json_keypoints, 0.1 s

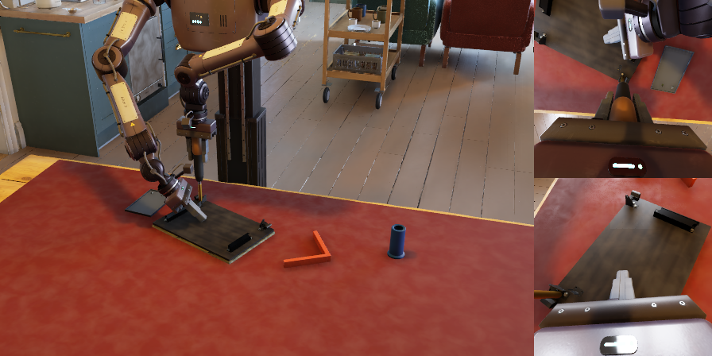R 428 64 31, -17 63 -76, 97 26 1, 0. L 321 16 174, 1 0 -100, 1 -100 0, 34. Base. Camera 1922 746 1007, -85 -27 -46, -30 95 -1
{"right": {"points": [448.1, -11.4, 121.8, 418.6, 61.4, 30.5, 437.9, 66.6, 30.6]}, "left": {"points": [319.4, 16.6, 293.9, 321.3, -11.0, 174.0, 320.9, 43.0, 173.8]}, "base": [0.0, 0.0, 0.000]}

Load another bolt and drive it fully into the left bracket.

{"right": {"points": [447.4, -11.9, 117.8, 417.8, 60.1, 25.8, 437.5, 65.4, 25.9]}, "left": {"points": [320.4, 16.2, 290.4, 322.1, 5.8, 170.4, 322.0, 25.9, 170.3]}, "base": [0.0, 0.2, 0.000]}
